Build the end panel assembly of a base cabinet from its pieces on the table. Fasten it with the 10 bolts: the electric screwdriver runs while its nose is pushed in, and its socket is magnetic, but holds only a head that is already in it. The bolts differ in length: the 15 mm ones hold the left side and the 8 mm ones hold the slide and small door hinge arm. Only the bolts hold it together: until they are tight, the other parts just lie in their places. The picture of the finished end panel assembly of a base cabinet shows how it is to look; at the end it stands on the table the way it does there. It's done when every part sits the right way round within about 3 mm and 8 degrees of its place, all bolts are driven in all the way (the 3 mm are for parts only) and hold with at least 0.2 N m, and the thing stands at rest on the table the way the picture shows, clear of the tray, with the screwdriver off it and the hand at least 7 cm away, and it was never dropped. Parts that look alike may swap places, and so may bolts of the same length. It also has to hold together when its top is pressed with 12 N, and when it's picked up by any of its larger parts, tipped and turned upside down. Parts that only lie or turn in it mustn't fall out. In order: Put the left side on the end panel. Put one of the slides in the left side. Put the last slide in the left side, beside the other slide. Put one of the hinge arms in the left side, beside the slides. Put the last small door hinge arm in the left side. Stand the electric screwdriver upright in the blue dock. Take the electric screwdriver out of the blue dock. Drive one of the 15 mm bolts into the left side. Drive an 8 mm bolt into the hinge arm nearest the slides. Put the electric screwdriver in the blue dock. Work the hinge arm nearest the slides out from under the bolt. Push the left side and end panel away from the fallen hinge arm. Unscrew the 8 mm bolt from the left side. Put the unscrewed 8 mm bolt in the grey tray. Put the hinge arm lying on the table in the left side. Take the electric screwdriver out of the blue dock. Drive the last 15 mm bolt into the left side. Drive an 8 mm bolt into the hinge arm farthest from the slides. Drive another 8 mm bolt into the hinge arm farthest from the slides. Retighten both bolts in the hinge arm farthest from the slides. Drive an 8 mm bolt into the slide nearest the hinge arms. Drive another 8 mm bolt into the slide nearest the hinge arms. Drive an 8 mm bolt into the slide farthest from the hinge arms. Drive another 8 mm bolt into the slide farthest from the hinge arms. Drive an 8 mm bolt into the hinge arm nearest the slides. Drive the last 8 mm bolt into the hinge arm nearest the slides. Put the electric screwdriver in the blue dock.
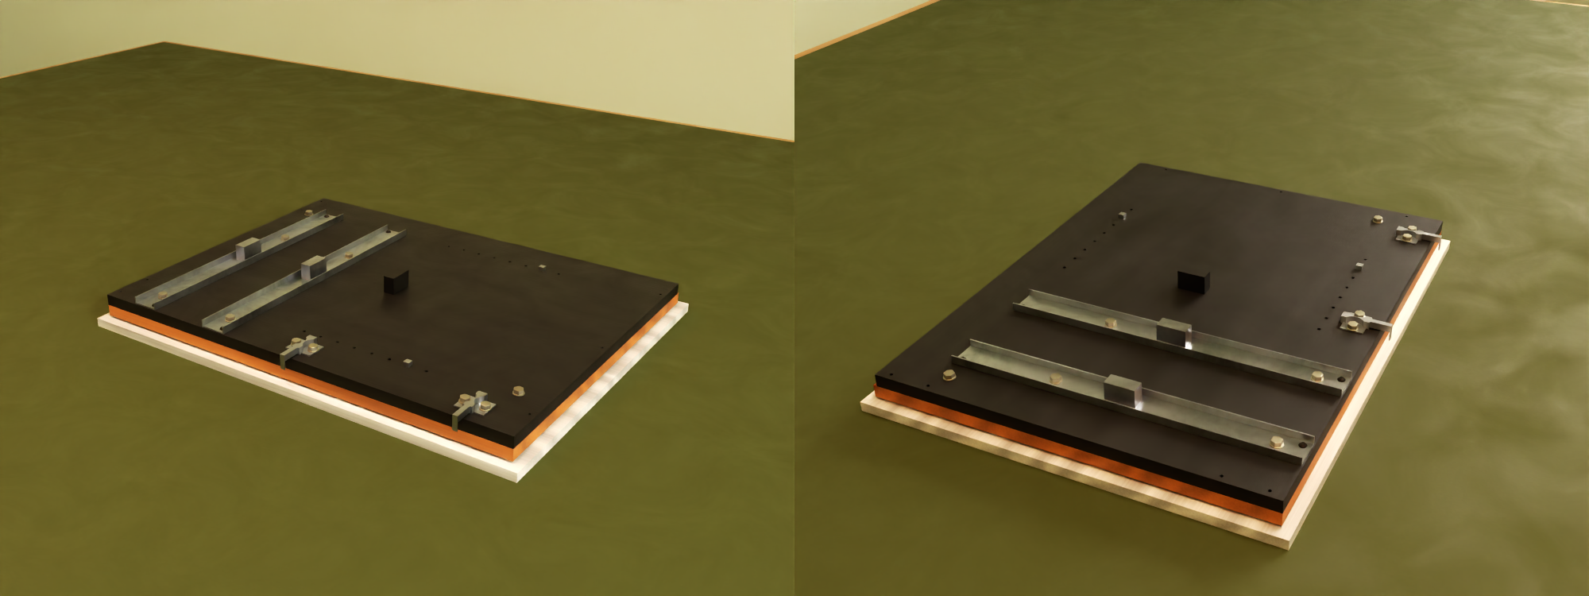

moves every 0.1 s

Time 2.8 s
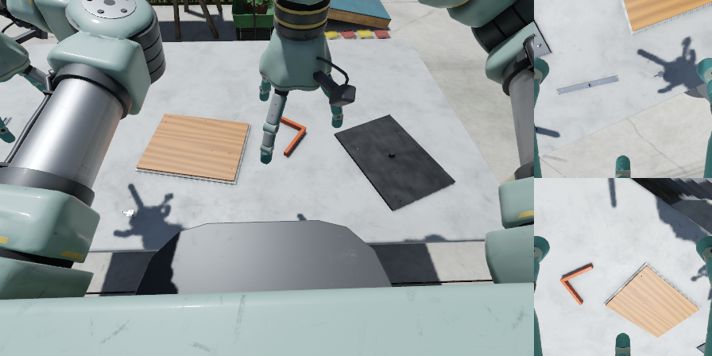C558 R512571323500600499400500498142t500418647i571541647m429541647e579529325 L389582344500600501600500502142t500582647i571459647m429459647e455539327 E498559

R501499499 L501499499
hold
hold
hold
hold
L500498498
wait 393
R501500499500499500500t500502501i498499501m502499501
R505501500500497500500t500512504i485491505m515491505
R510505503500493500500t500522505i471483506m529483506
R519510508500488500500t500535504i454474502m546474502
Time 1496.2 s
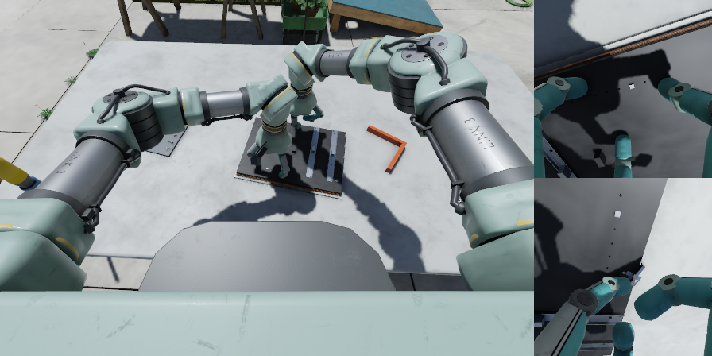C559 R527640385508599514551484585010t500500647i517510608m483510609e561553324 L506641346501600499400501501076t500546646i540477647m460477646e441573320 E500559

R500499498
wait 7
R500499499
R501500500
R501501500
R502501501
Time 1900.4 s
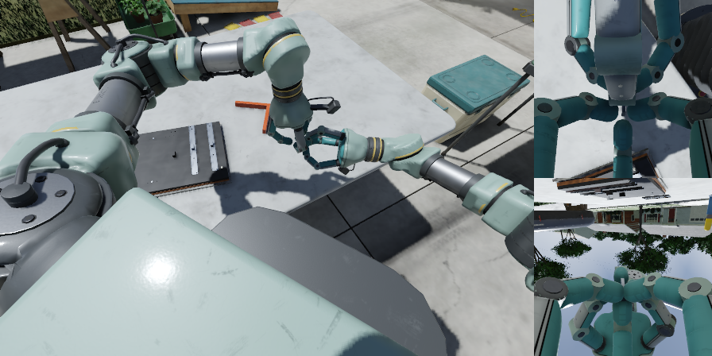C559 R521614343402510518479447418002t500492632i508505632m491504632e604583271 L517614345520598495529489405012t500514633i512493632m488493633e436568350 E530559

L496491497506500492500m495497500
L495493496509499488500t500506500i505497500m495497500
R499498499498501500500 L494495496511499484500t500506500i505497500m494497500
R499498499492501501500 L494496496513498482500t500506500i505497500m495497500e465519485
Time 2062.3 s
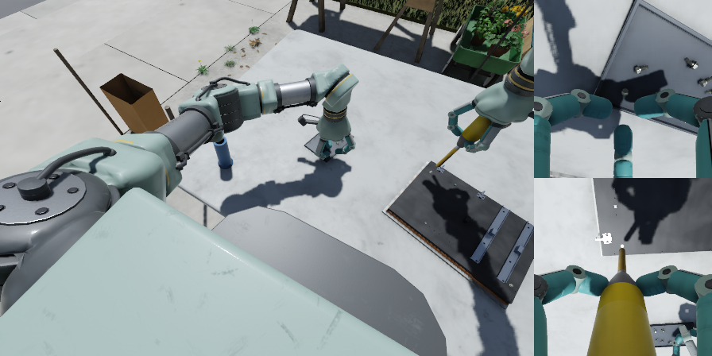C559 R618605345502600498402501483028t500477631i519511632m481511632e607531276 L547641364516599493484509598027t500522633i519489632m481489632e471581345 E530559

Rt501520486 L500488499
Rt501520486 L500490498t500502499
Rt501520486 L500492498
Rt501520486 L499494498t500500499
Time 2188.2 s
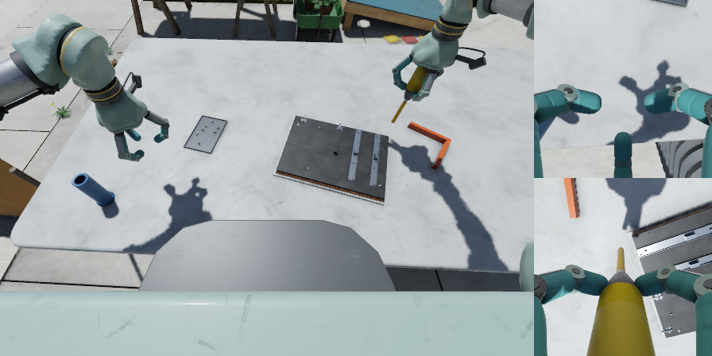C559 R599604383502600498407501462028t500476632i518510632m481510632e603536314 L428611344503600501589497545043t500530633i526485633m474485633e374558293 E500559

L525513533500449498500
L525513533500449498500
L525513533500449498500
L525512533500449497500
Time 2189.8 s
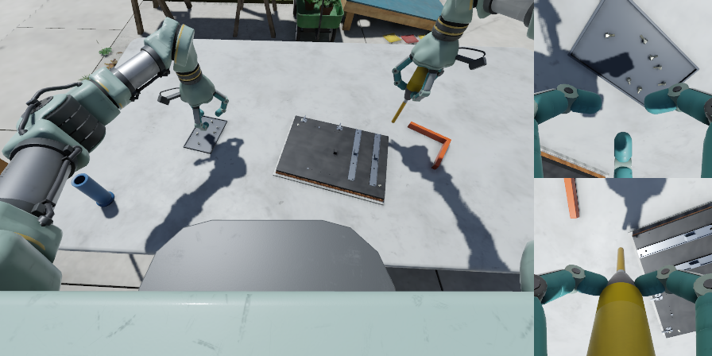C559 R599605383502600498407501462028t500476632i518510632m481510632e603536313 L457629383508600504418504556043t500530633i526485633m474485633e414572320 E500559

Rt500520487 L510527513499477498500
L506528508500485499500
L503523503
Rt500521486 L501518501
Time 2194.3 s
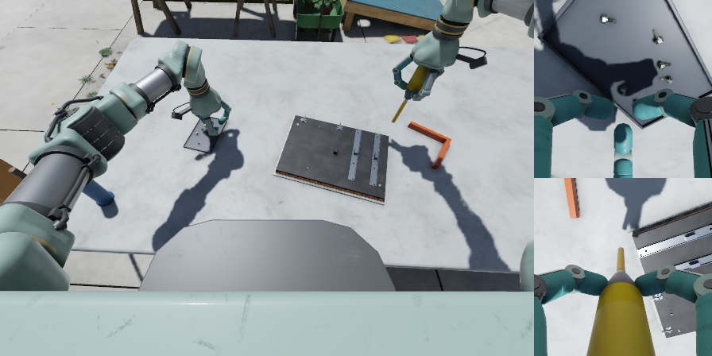C559 R599607382502600498408501461028t500476632i518510632m481510632e604539313 L459644384511599507410507543018t500517633i514491633m485491633e421581317 E500559

Rt500520487 L499505497502503497500t500498500i496502500m504502500
L499506497502502497500t500501500i498501499m502501499
L499506497t500495496i490506494m509505494
Rt500521486 L499506498t500489493i485509488m515509488
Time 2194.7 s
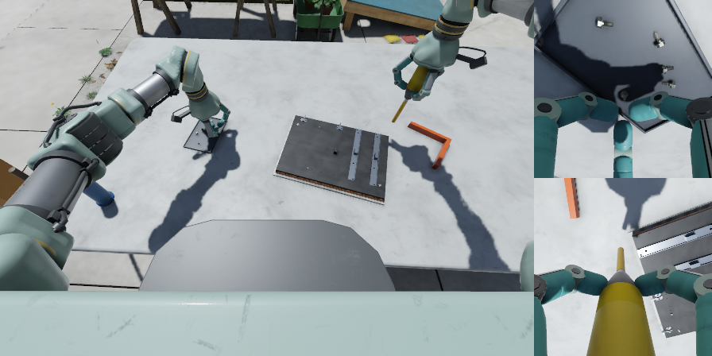C559 R600607382502600498408501461028t500476632i518510632m481510632e604539313 L459646384514599508412509546010t500514632i511494632m489494632e419583316 E500559

L499504498t500488492i484509488m516509488
L499503498t500503503i505497504m496497504
Rt500520487
hold
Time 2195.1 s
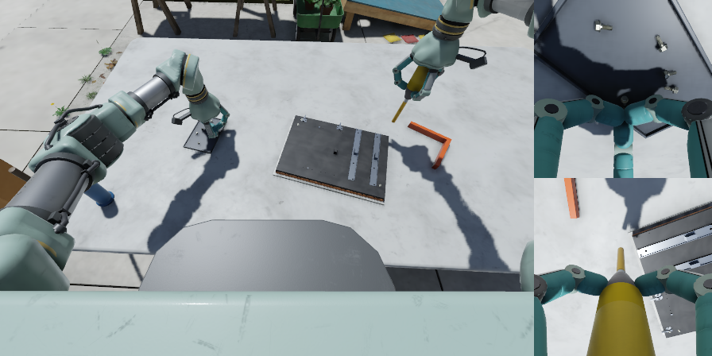C559 R600607382502600498408501461028t500476632i518510632m481510632e604539313 L459647384515599508412509546003t500511631i508496630m492495631e419584315 E500559

hold
Rt500521486
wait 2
Rt500520487
hold
L500499499
Rt500521486 L500500499
L500501499
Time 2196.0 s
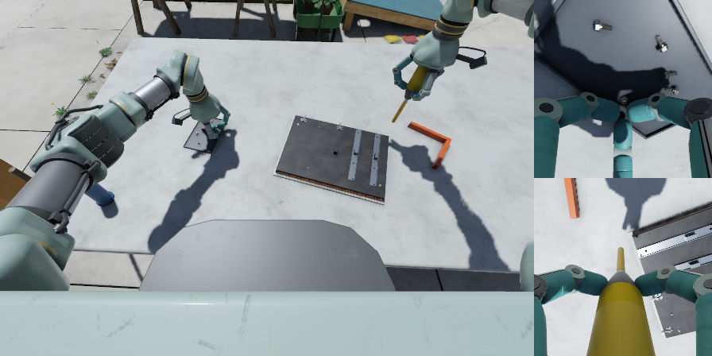C559 R600607382502600498408501461028t500476632i518510632m481510632e604539313 L459648384515599508412509546009t500513632i511494632m489494632e419584315 E500559

L499502499
Rt500520487 L499502499
L499502499
L499502498
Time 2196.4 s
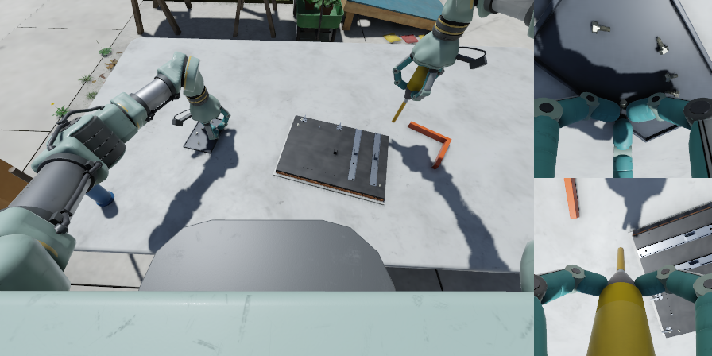C559 R600607382502600498408501461028t500476632i518510632m481510632e604539313 L459649384515599508412509546009t500513632i511494632m489494632e420585315 E500559

Rt500521486
L499501498
hold
Rt500520487
L499498498
Rm524485480 Li500500501
Rt500521486
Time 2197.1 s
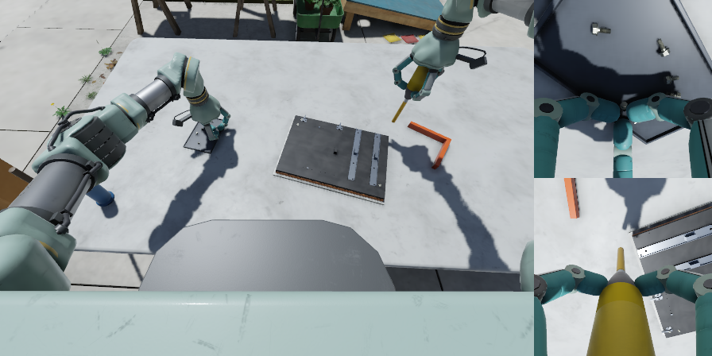C559 R600607383502600498408501461028t500476632i518510632m481510632e604539313 L459649384515599508412509546008t500513632i510494632m489494632e420585315 E500559

hold
Li501499501
L500499499
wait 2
Lt500495500i496503500m504503500
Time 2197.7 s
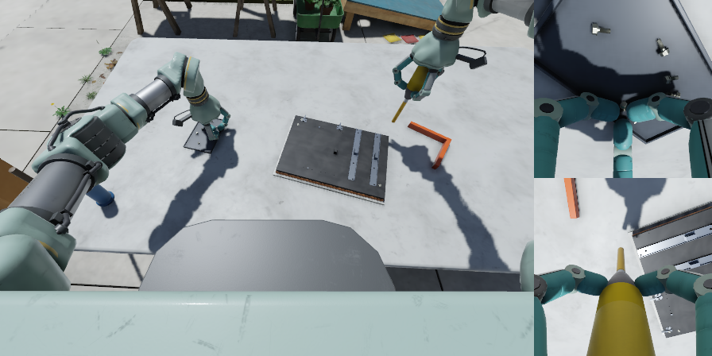C559 R600607382502600498408501461028t500476632i518510632m481510632e604539313 L459649384515599508412509546009t500513633i511494633m489494633e420585315 E500559

Li495503500
Lt500495500m504503500
Lt500495500i495503499m505502500
Lt500499499i498501498m502501498
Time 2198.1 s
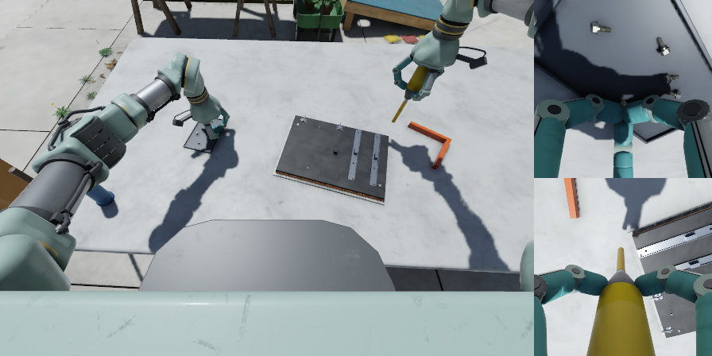C559 R600607382502600498408501461028t500476632i518510632m481510632e604539313 L459649384515599508412509546000t500508634i507496634m493496634e420585315 E500559

Lt500497497i495502496m504502496
Li495503495
Lt500496497m505503496
Li495503497
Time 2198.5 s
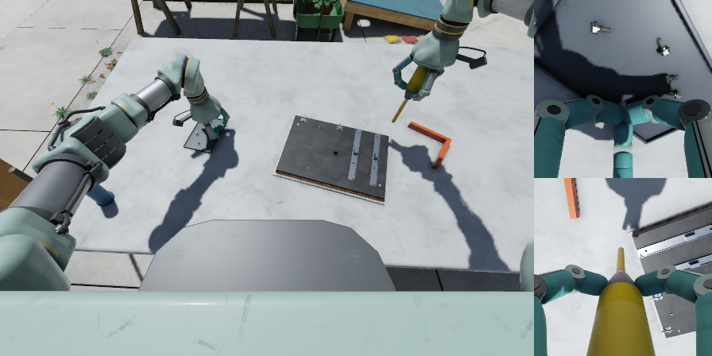C559 R600607382502600498408501461028t500476632i518510632m481510632e604539313 L459649384515599508412509546000t500508632i507496632m493496632e420585315 E500559

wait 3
Li494504496m505503497
Lt500495497i493504495m506503496
hold
hold
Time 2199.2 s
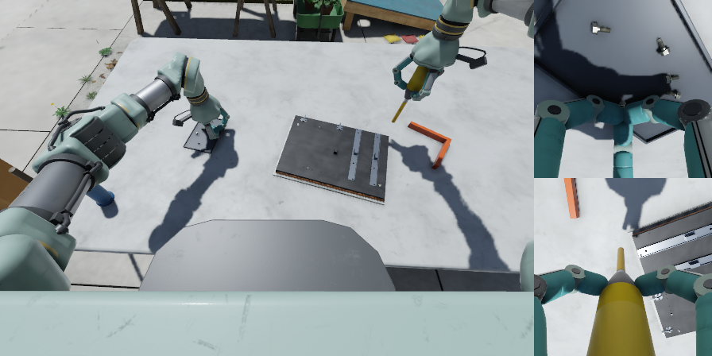C559 R600607382502600498408501461028t500476632i518510632m481510632e604539313 L459649384515599508412509546000t500508632i506496633m494496632e420585315 E500559

Li494505495
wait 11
R497497497500499500500 L499498498
R493495496500496500500 L499497499
R486493493500490501500 L499494499
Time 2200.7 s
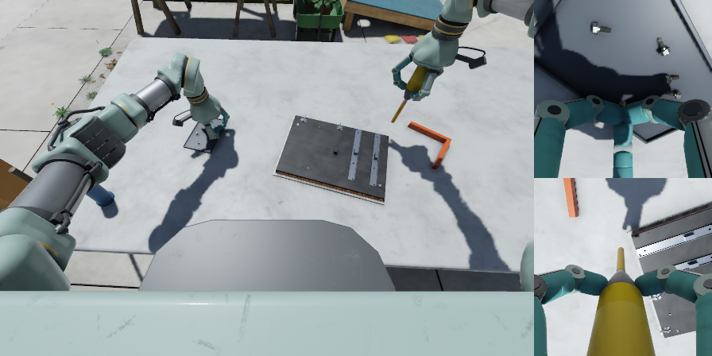C559 R599607382501600498409500459028t500476632i518510632m481510632e604538313 L459649384515599508412509546000t500508632i506496633m494496632e420585315 E500559

R476491490500483502500 L499490499
R465488487501474504500 L499483499t500497498i496504497m504502497
R452484484501466505500 L499475499
R442481482501459506500 L500468498501503500500
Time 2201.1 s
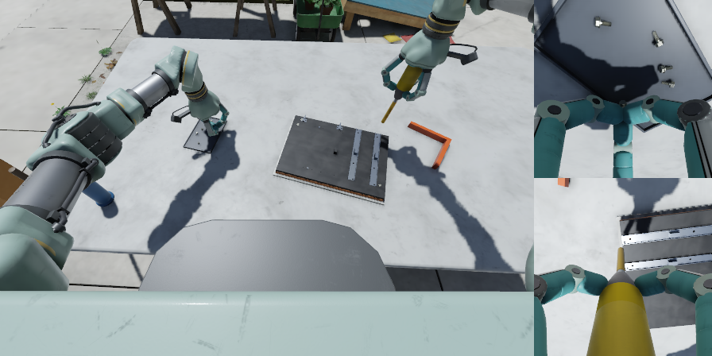C559 R588604379498600498423497437028t500476632i518510632m481510632e606536311 L459644384515599509412509546000t500508632i506496633m494496632e419583315 E500559

R435480479501454506500 L501463495502508499500
R432479477502452506500 L503463492503515498500
R431480476503451506500 L507466489506525496500
R431479476504451507500 L510472486509535495500
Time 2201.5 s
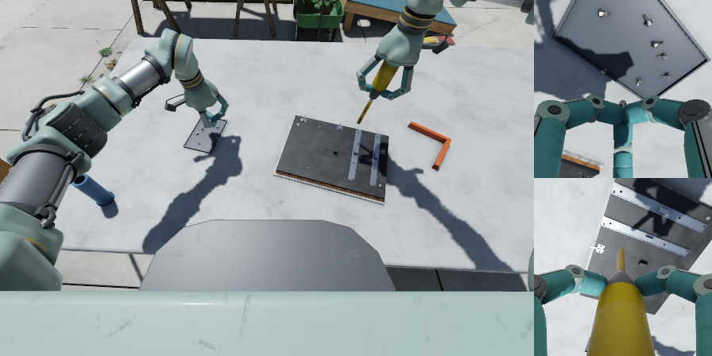C559 R568599373493600498463496407028t500476632i518510632m481510632e606532311 L461634383518598510421509560000t500508632i506496633m494496632e415578316 E500559

R431479477504451507500 L513480482513546493500i495503496
R432479478505451507500 L514486479516553492500
R432479478505451507500 L516490477519558492500
R433479478506451507500 L516492477522560492500
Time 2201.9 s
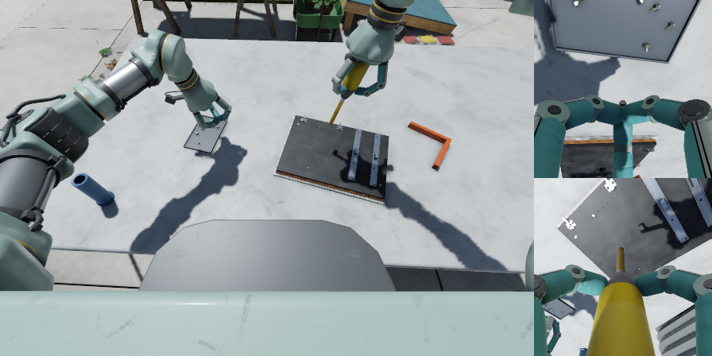C559 R547593367487599498513500401028t500476632i518510632m481510632e601529313 L466630377531594512464500593000t500508632i506496633m494496632e407578312 E500559

R433479478507451507500i477482477 L516492477525560492500
R433479478508451507500 L517493478528559492500
R433479477509451507500 L517493477531558493500
R433479477510452507500 L517494477533557493500
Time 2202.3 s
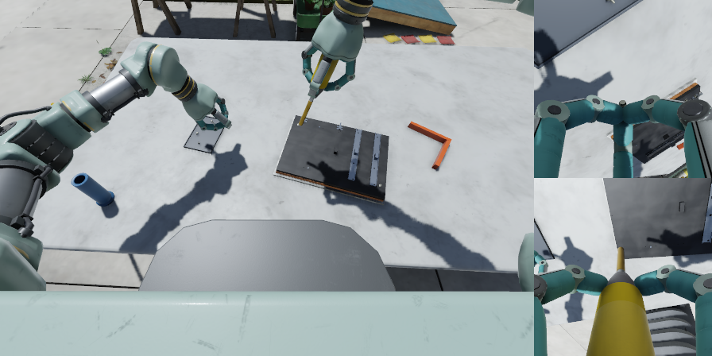C559 R527587360481598497560509421028t500476632i518509632m481510632e594526316 L471628371547587514523472593000t500508632i506496633m494496632e401580308 E500559

R434481477510453506500t500520487 L518494477536556493500e486515483
R438482479510456506500 L518494476538554493500
R446484481509461505500 L518494476540552493500
R456487484507468505500t500521486i476483477 L518494476542550494500
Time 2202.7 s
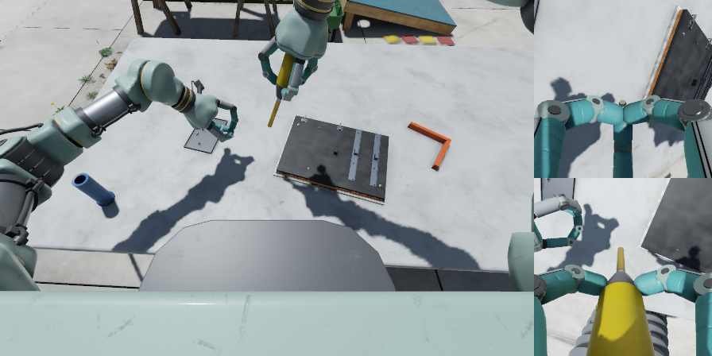C559 R508580356476597498587520456028t500476632i518509632m481510632e584521320 L477624367561577515563440549000t500508632i506496633m494496632e395582305 E500559

R468490488505477504500 L518495476544549494500
R479493492504485503500 L518494477546547494500
R489495495502492502500 L519494477548545494500
L519494477550543494500
